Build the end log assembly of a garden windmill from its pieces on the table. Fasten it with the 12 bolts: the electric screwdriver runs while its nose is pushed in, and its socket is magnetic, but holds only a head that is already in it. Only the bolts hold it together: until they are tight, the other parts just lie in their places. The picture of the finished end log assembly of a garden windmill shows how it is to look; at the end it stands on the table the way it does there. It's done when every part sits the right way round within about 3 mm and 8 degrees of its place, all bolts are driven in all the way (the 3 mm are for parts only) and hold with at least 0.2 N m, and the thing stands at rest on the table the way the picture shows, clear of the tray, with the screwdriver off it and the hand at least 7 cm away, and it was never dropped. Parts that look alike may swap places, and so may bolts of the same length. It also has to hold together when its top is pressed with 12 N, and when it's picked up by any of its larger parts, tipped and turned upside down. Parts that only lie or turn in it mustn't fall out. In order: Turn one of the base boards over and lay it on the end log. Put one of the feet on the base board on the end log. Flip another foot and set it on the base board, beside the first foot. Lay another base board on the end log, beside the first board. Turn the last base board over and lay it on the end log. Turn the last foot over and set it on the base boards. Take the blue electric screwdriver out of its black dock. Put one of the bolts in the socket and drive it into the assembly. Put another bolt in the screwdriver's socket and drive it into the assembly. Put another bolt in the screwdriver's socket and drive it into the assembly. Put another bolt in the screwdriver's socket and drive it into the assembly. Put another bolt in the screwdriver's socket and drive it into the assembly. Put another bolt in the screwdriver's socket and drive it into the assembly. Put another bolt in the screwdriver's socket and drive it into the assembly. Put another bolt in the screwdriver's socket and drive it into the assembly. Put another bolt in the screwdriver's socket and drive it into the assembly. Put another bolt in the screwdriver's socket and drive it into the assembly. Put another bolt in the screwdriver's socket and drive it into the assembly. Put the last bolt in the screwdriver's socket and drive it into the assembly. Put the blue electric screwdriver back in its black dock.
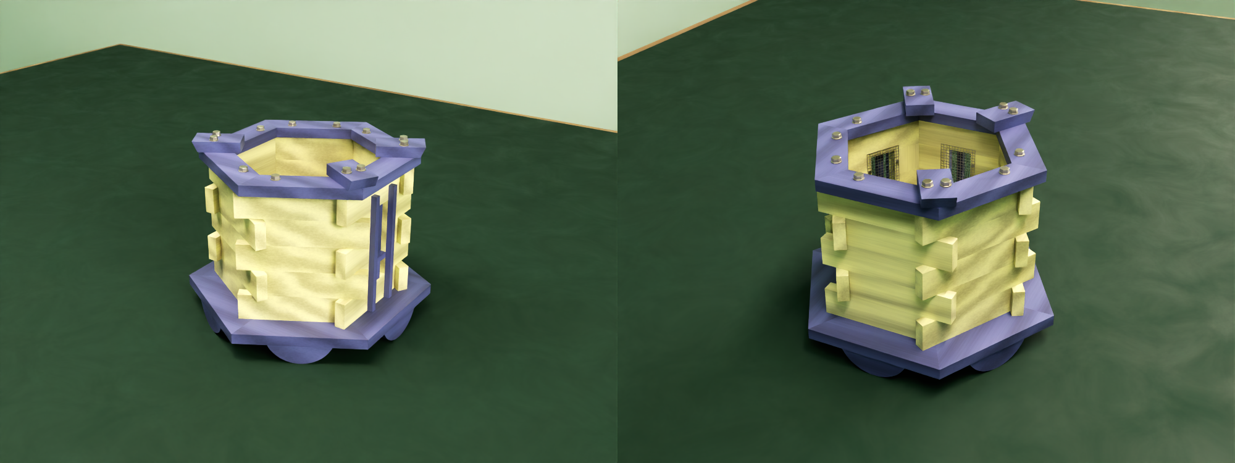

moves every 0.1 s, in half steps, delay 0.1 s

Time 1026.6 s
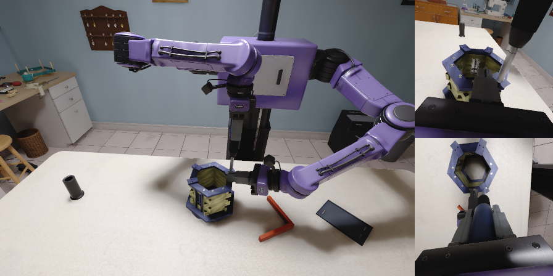C534 R523582379501600501508499600034e444528409 L519618371410525536537500593002e639568378

hold
hold
hold
hold
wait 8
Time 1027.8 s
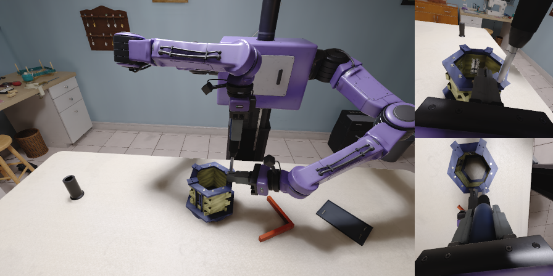C534 R523582379501600501508499600034e444528409 L519618371410525536537500593002e639568378

hold
hold
hold
hold
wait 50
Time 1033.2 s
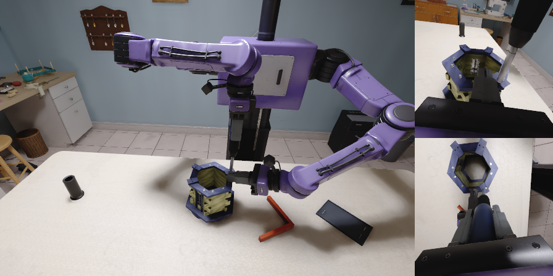C534 R523582379501600501508499600034e444528409 L519618371410525535537500593002e639568378

hold
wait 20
R498504498
R498500498
R498486498
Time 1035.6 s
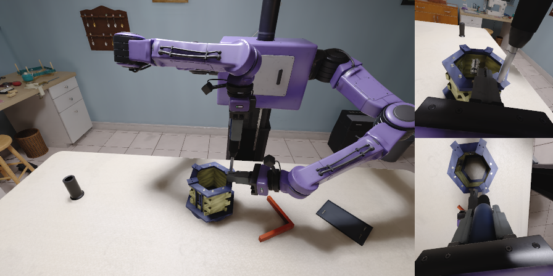C534 R523582379501600501508499600034e444528409 L519618371410525535537500593002e639568378

R496470499
R498454500
R500440500 L500504500
R502446500 L502494498498502498500
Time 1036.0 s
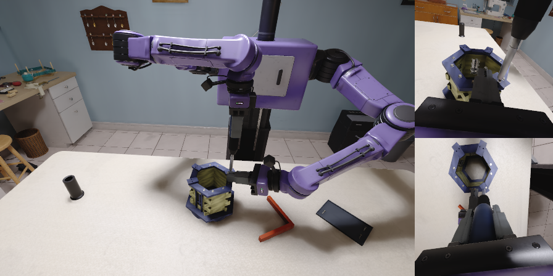C534 R522578379501600501509499600034e444526410 L519618371410525536537500593002e639568378

R500462500 L505482497
R500478500 L519468495500510500500
L535460493502516502500e518480499
R502492500 L556470490503526505500
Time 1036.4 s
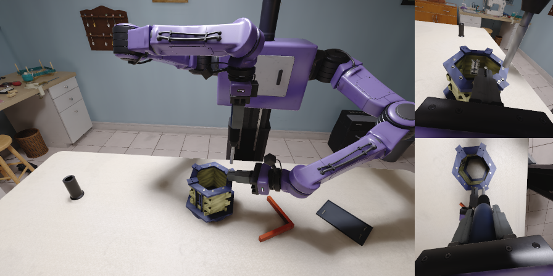C534 R522571379501600501509499600034e444522411 L520615370411526537538500592002e640566377

R506490499 L573490489505532507500
R518482491 L577514487505534509500
R534476479 L570534492505532509500
R549476469 L553540498505526507500
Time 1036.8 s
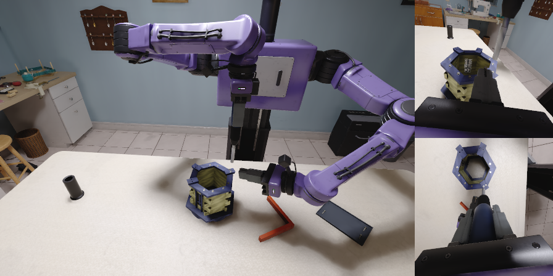C534 R523570378501600501509499600034e445522410 L530612368417522551552500585002e642565378

R565484461 L536534499503518505500
R569502462 L520524499
R566522467
R550530475
